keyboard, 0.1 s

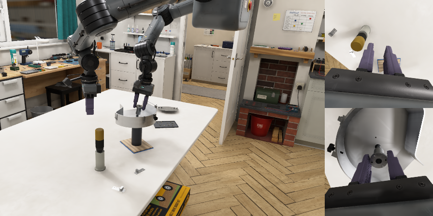R -87 436 1252, -17 99 2, -97 -17 16, 36. L -284 400 1057, -1 100 0, -36 0 93, 24. Base. Camera 652, 2 33 94, 100 -6 0

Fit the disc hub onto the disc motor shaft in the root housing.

R> f1 x8
